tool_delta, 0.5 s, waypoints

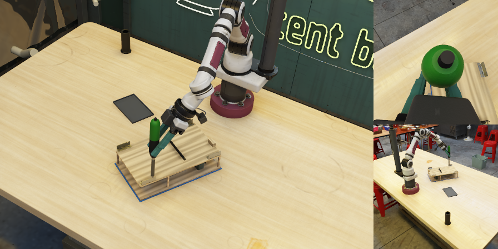R -40 1097 1131, -54 82 -19, -31 1 95, 30. Camera 1301, 4 66 75, 100 -5 0

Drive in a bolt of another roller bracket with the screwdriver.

R479510492504517508470
